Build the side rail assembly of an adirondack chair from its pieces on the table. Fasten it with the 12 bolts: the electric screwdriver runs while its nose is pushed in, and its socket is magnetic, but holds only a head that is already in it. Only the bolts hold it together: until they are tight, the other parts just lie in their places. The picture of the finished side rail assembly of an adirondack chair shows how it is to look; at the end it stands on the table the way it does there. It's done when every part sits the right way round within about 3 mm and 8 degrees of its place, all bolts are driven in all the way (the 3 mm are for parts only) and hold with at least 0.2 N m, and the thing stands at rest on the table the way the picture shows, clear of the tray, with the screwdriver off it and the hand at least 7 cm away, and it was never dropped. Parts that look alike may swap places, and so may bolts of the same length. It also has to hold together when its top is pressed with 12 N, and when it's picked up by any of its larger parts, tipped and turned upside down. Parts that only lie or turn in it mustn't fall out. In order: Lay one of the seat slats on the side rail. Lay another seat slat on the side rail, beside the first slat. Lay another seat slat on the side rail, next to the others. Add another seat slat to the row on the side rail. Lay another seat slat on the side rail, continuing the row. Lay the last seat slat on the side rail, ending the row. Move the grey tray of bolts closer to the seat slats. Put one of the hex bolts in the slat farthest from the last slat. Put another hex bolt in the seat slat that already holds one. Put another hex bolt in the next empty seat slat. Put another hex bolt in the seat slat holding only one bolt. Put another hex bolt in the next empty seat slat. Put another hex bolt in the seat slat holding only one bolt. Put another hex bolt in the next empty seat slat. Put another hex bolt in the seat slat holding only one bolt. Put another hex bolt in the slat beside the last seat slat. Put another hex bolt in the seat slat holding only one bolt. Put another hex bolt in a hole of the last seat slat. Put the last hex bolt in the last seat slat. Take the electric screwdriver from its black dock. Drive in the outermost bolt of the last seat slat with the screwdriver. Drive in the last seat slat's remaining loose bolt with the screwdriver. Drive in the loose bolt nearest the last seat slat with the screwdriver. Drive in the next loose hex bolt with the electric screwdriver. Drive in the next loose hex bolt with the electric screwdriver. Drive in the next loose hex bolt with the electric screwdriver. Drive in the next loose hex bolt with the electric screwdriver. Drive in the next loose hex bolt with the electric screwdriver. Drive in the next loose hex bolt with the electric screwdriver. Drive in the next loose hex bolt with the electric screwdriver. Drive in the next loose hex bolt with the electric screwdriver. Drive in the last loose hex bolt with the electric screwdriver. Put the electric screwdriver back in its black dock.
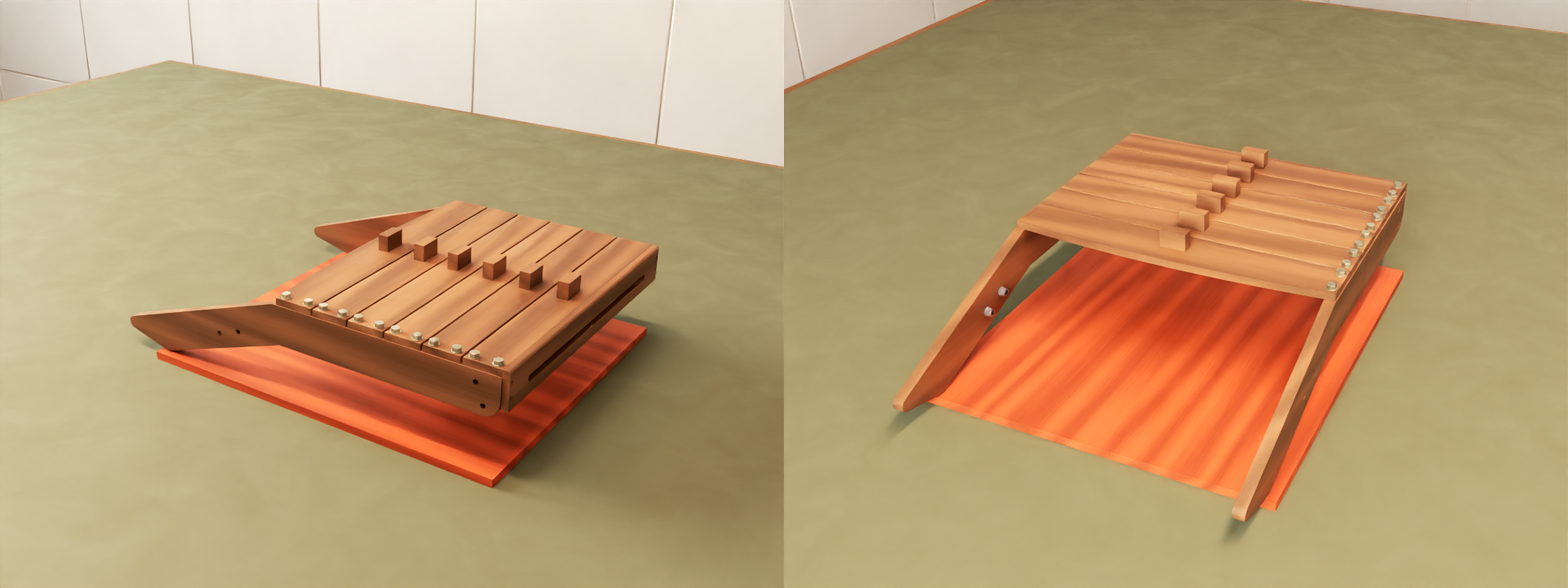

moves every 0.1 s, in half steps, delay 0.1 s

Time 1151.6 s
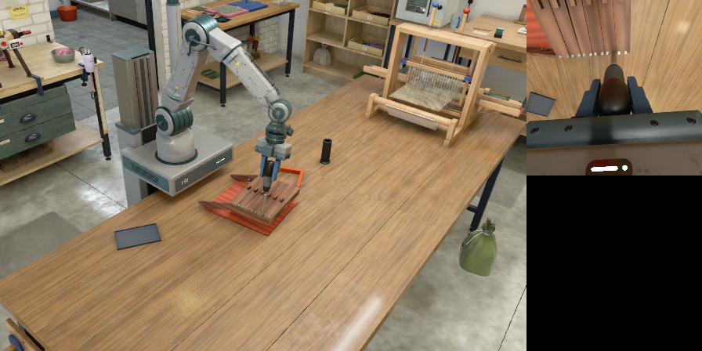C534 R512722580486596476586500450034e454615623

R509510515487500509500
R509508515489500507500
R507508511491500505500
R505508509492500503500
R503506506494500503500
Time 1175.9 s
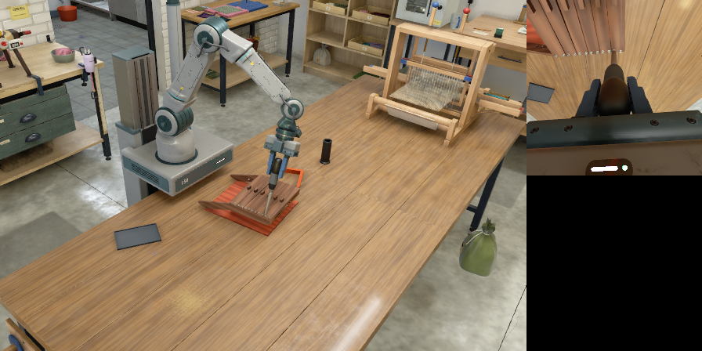C534 R517722583479591464586500450034e460617626

R485482468524500484500
R485488466526500484500
R485494466526500484500
R487496471523500486500
R486498475521500488500
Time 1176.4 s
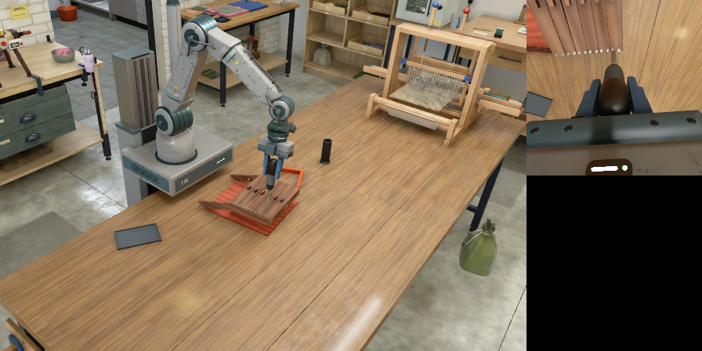C534 R513718575491598483586500450034e452615621

R488498477517500490500
R491500485
hold
hold
hold
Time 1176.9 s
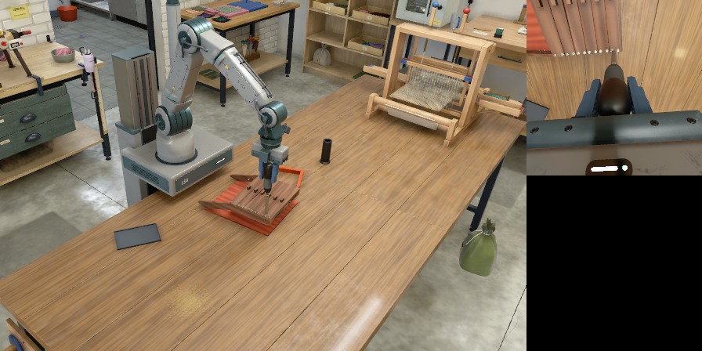C534 R511718571498600495587499450034e450615617

R500498500502502500500
hold
R500498500500500500500
hold
hold
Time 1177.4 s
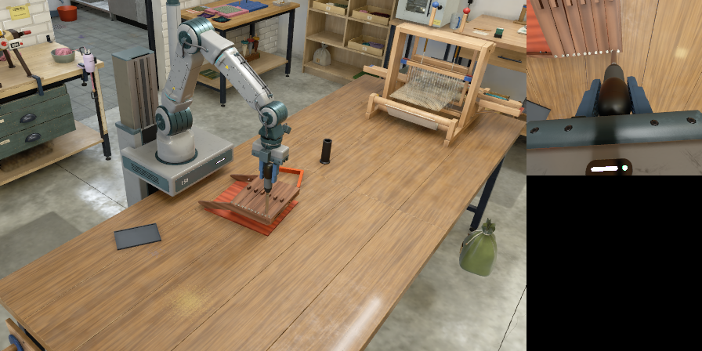C534 R511718571498600495586500449034e450615617

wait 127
R502498498
R506498499
R508498497
R510500497
R508500497
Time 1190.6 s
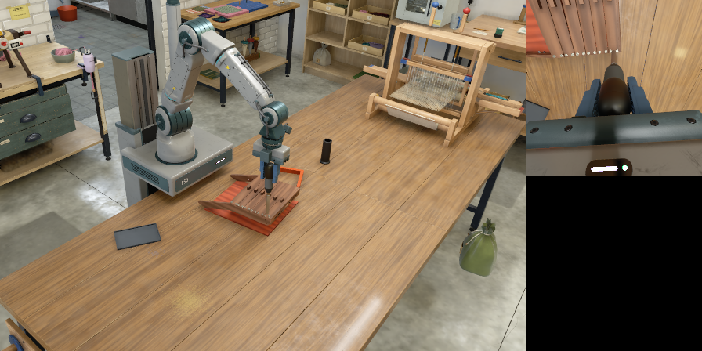C534 R512718570498600495586500449034e450616616

R508498497
hold
hold
hold
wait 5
R500500500
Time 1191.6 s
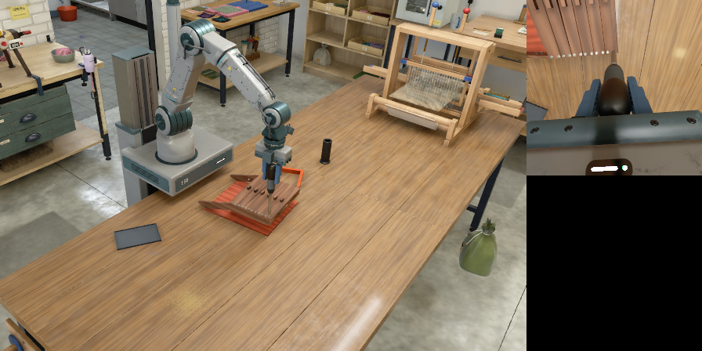C534 R513718570498600495586500449034e451616616

R498506498
R498510498
R498512498
R500512500
R500512500
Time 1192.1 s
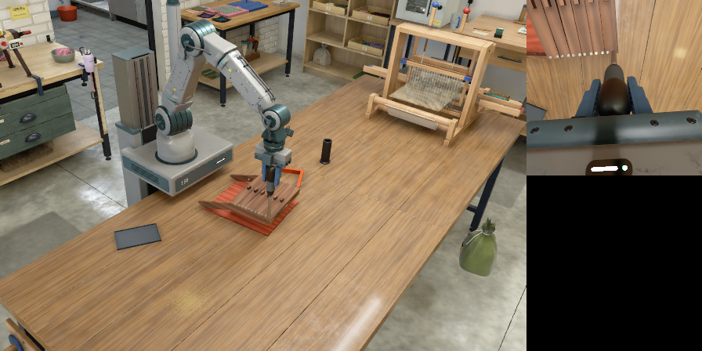C534 R513721569498600495586500449034e452617615

R500510500
R500510500
hold
R500508500
hold
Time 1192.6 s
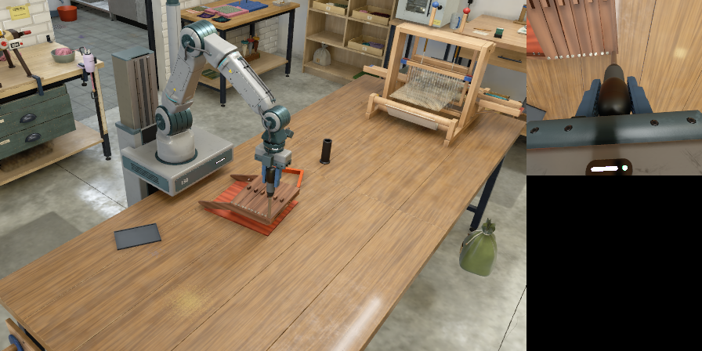C534 R513721569498600495586499450034e452617614

R500510498
hold
hold
R500508498
hold
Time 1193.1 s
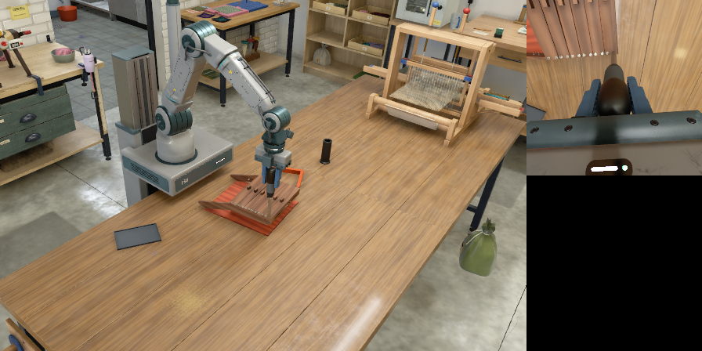C534 R513722569498600496586500450034e453617614

R500510498
hold
hold
hold
R500510500
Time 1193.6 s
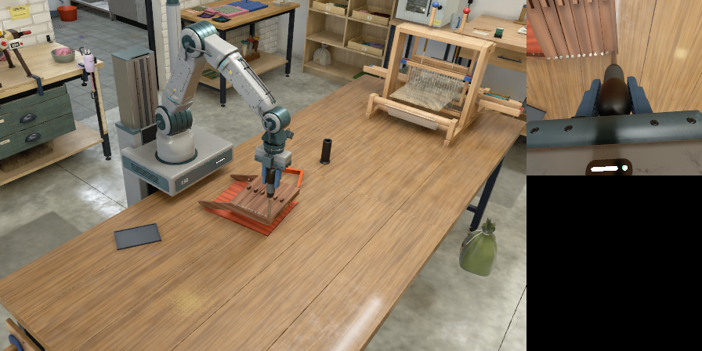C534 R513722569498600496586500450034e453618614

hold
hold
R500510498
hold
hold
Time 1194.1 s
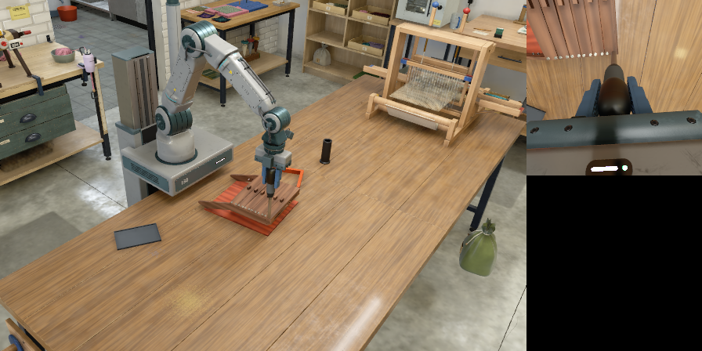C534 R513722569498600496586500450034e453618614

hold
R500510498
hold
hold
R500510500
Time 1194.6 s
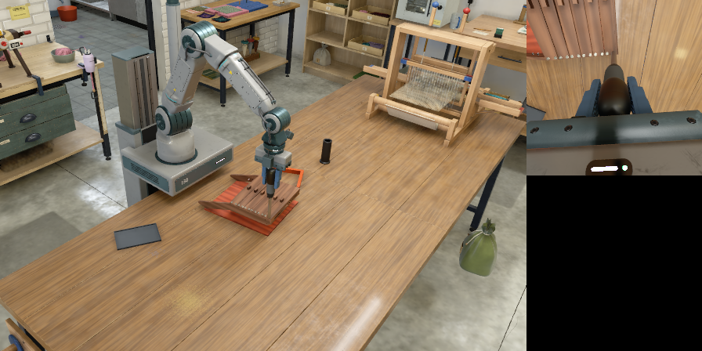C534 R513722569498600496586500450034e453618613

hold
hold
R500510498
hold
R500510498
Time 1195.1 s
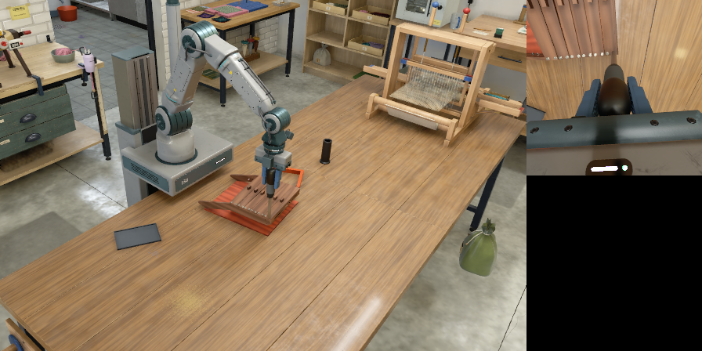C534 R513723569498600496586500450034e453618614

hold
hold
hold
hold
R500512498
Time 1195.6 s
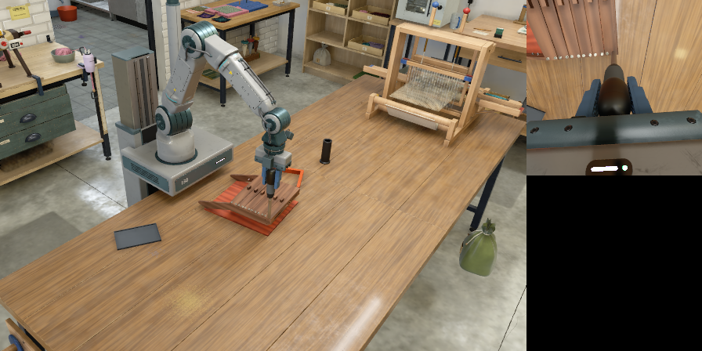C534 R513723569498600496586500450034e453618613

hold
R500510498
hold
hold
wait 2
Re491504485
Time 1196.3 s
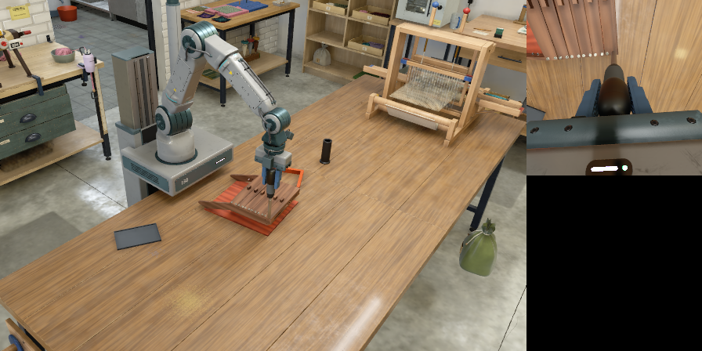C534 R513723569498600496586500450034e453618613

R500506500
R500500500
R502498502498500500500
R504500504496500502500
R507502509491500505500
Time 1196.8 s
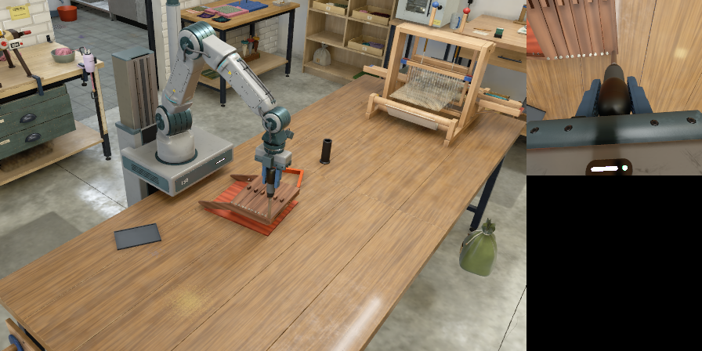C534 R514722569497600495586500450034e452618612

R509502513487500507500
R510504519483500508500
R512504519483500508500
R512506519483500508500
R512506519483500510500
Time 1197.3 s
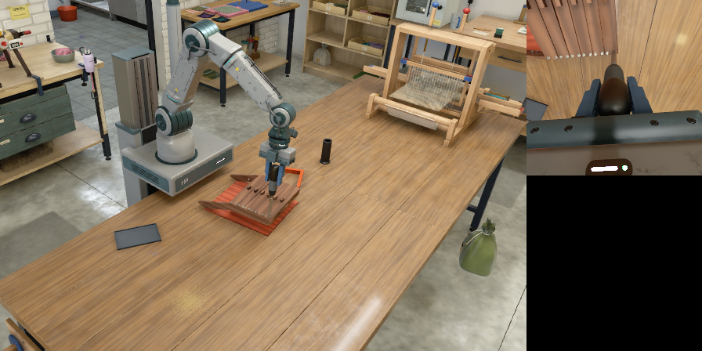C534 R516722573491598484586500450034e455617617

R512508519483500510500
R510508517485500509500
R511508515485500507500
R509508515485500507500
R509508513487500507500
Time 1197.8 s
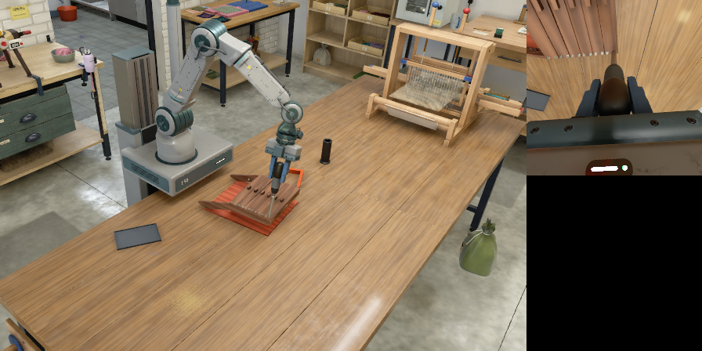C534 R519723578483594470586500450034e461618621

R507508509491500505500
R503506506494500503500
R503504506496500502500
R502498504496500502500
R500492500500500500500
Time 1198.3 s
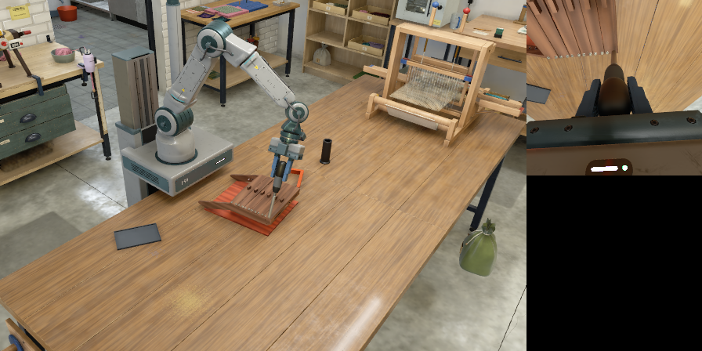C534 R520724581478590462586500449034e465620624

R498484496504500498500
R495478491509500495500
R492476483513500491500
R488476475519500488500
R487480467523500486500
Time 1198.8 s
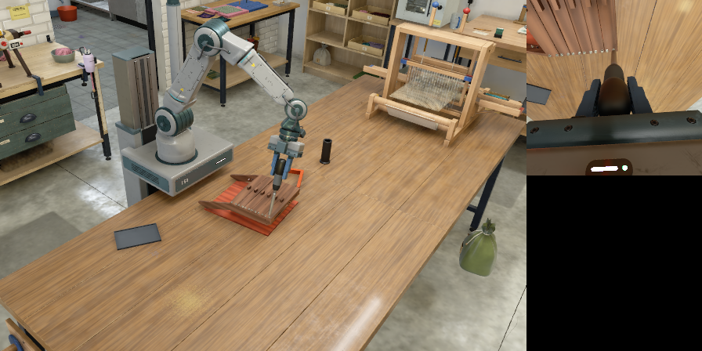C534 R520721580481592467586500450034e461618623

R489486465526500484500
R491492465526500484500
R489496467523500486500
R489498469521500488500
R492500475517500490500
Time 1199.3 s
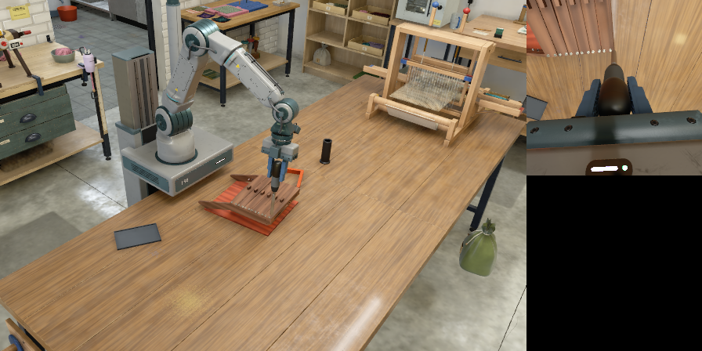C534 R517718571493599487586500450034e454617616

R496500483511502493500
hold
hold
hold
R498498500
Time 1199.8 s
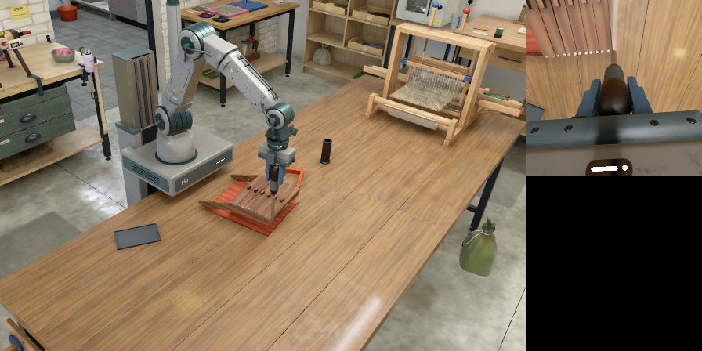C534 R516718567498600496586500449034e452618613

hold
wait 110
R500496502
R501482506
R505466513
R517464534
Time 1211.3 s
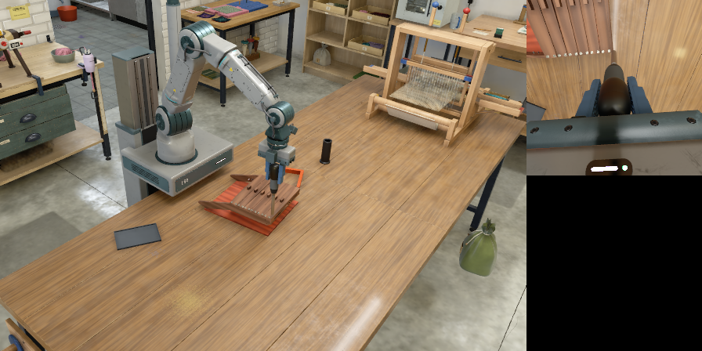C534 R516715568498600495586500449034e451617614

R530472559
R540484580
R543488591
R545492595
R547492597502498500500
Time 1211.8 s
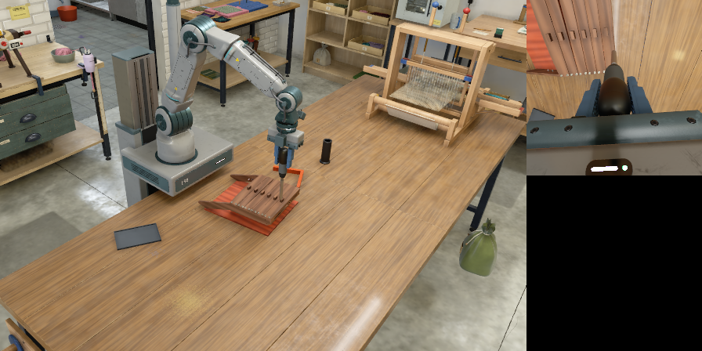C534 R525710588498600495586499449034e453615621

R549492597
R549494597
R549496597
R547496595
R547494593
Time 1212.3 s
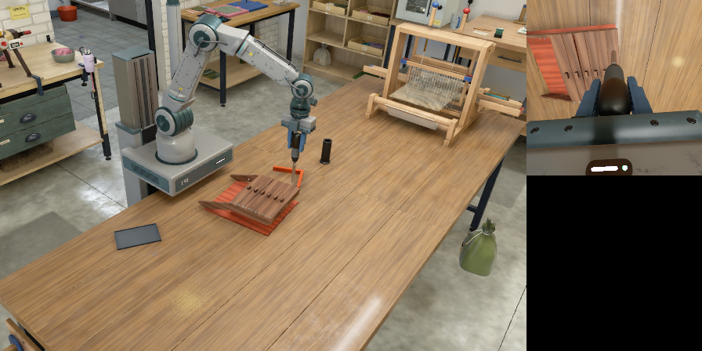C534 R537709612497600496586500450034e459616626

R547492593
R547492595
R547492597
R547494597
R547496595
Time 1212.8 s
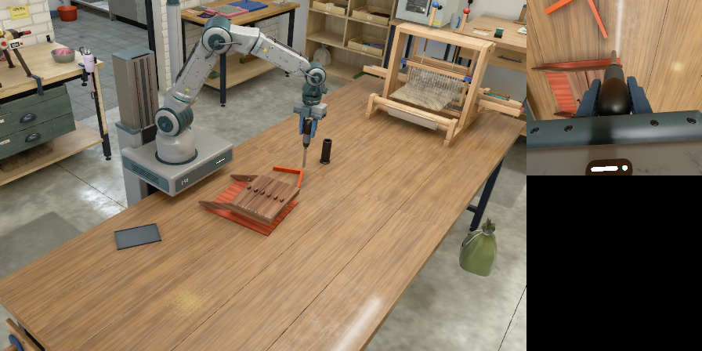C534 R548708634497600496586500450034e466619630

R545494595
R545492597
R545492597
R547494597
R547496595
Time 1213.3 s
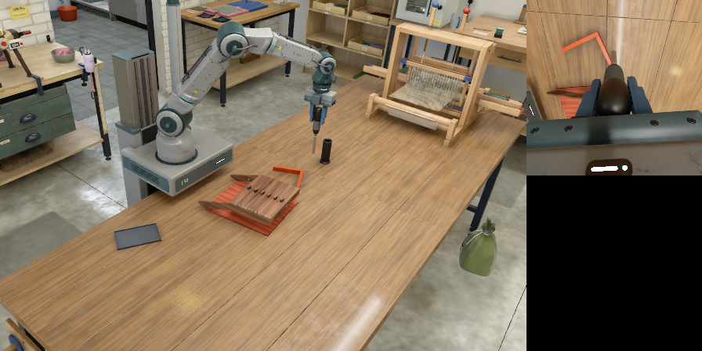C534 R559707658497600496586500450034e477625638

R547496597
R547496595
R545494591
R540494584
R537496576
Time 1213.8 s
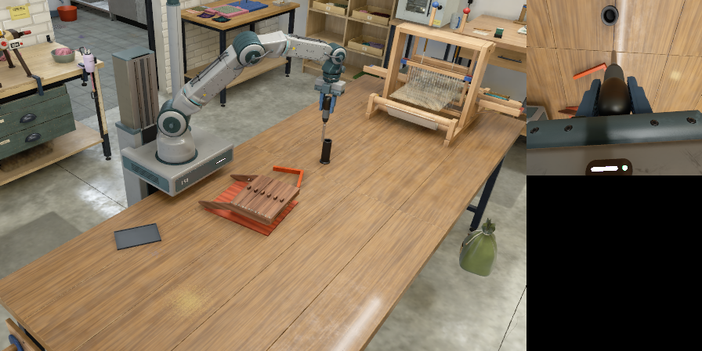C534 R571706682497600496586500450034e491636649

R532500563
R529504551
R518510536
R510516521
R503512508
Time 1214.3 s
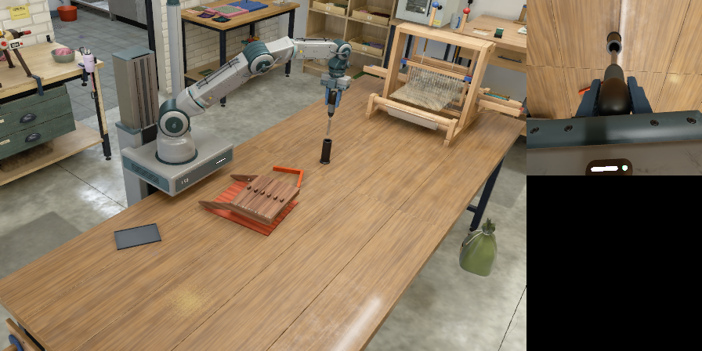C534 R578708696497600496587500450034e499648661

hold
hold
hold
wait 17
R500504498
R500510496498500500500
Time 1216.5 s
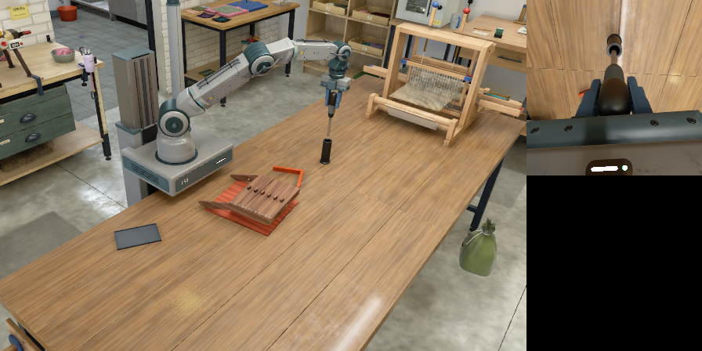C534 R578709696498600496587500450034e500648661

R500520496
R498524498
R498538500
R500550500
R500564500
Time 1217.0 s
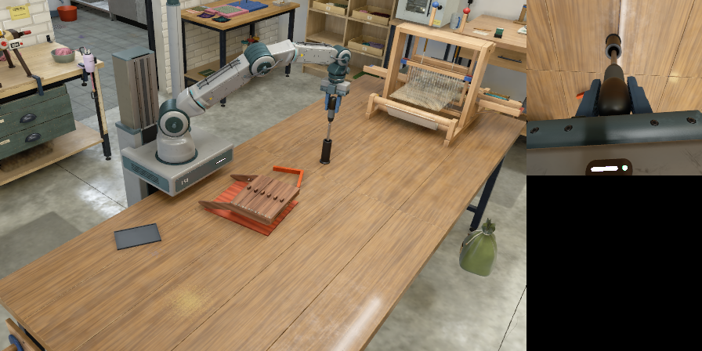C534 R578714696498600496586500450034e500649661

R500570500
R498568498
R498558498
R498544498
R498532500
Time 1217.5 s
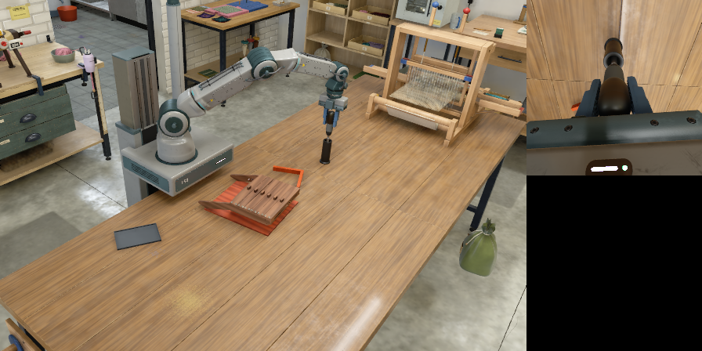C534 R578731696498600495587500450034e503653660

R500524500
R500518500
R500516500
R498514500
R498510500
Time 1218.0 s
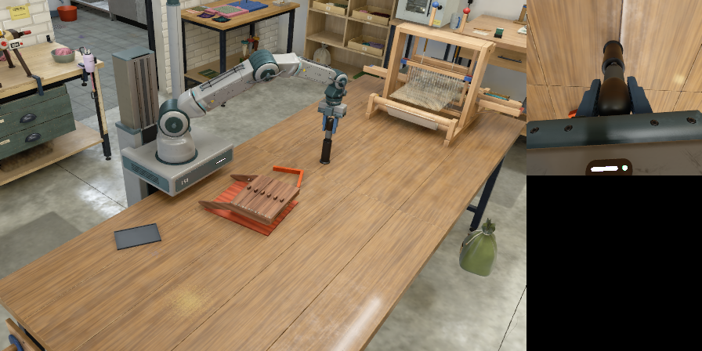C534 R578738696498600496586500450034e504655660

hold
hold
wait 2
R498500498500500500522
hold
hold
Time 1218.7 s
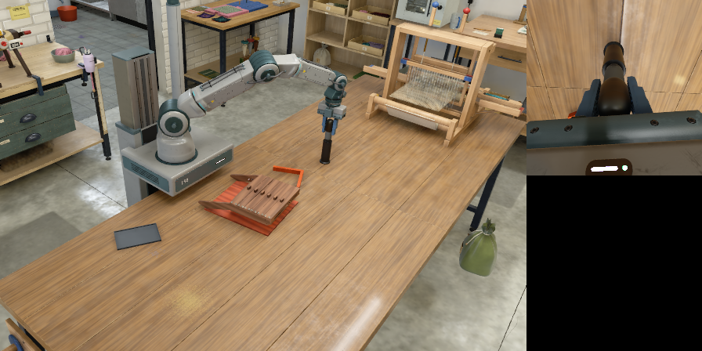C534 R578739696498600496587500450046e504655660

hold
R500494502
R500482500
R500464500
R500446500
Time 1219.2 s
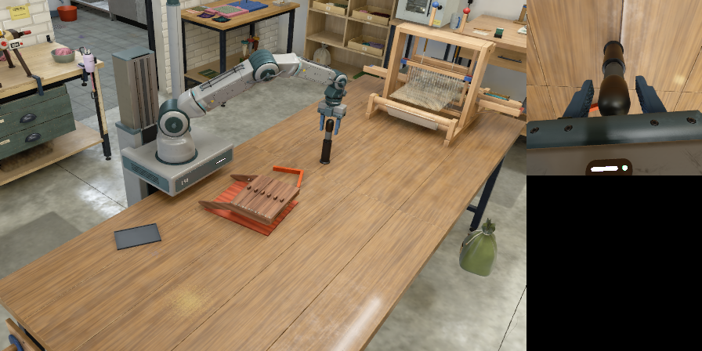C534 R578737696498600496586500450056e504655660

R500434500
R500430500
R498434500
R500440500
R500450500
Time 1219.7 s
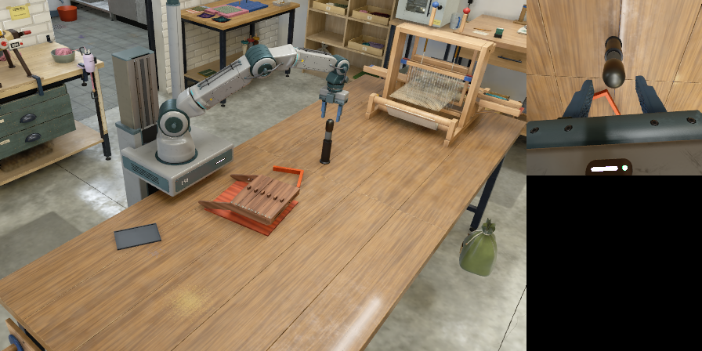C534 R578720696498600496586500450056e501650660

R500464500
R500476500
hold
R500496500
hold
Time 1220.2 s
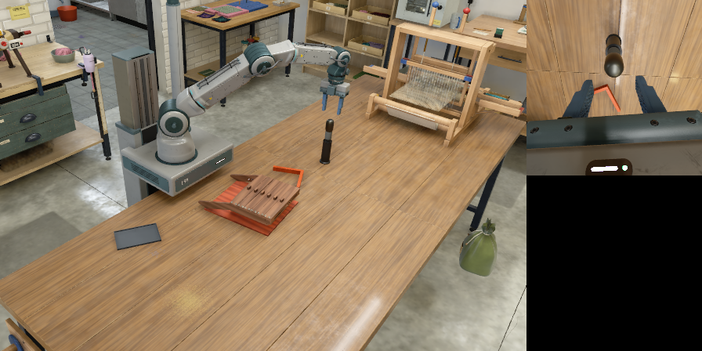C534 R578714696498600496587500450056e500649661

hold
hold
hold
hold
hold
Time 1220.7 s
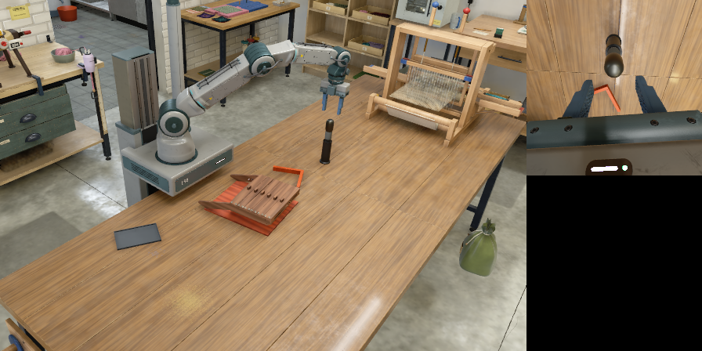C534 R578714696498600496587500450056e500649661

hold
hold
hold
hold
hold
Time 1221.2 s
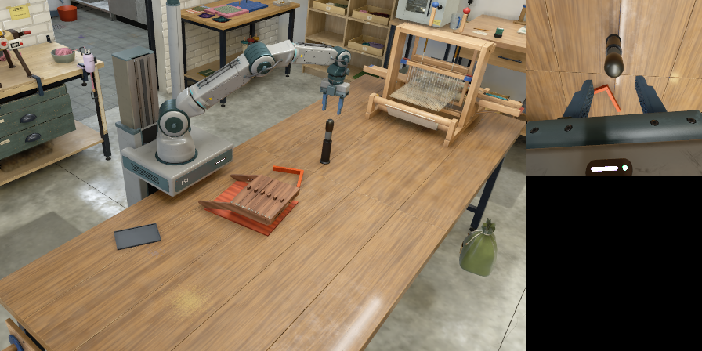C534 R578714696498600496587500450056e500649661

done
